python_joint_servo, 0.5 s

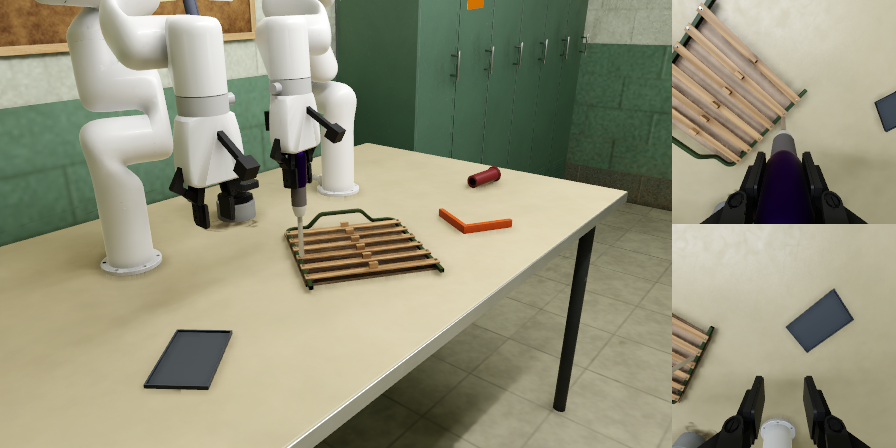R joints -19 -19 15 137 6 62 -8, 429 -351 220, 0 0 -100, 0 -100 0, 40. L joints 105 25 -58 100 21 66 51, 377 -123 216, 5 0 -100, 17 -99 1, 36. Camera 1127 -812 512, -64 68 -37, 73 68 -2
right.servo_j([-0.340, -0.337, 0.261, 2.393, 0.097, 1.077, -0.143])
right.gripper.move(0.040)
left.servo_j([1.828, 0.442, -1.016, 1.738, 0.374, 1.152, 0.886])
left.gripper.move(0.036)

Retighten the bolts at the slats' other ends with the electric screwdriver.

right.servo_j([-0.340, -0.338, 0.261, 2.394, 0.097, 1.076, -0.143])
left.servo_j([1.808, 0.459, -0.999, 1.754, 0.392, 1.123, 0.869])
left.gripper.move(0.000)
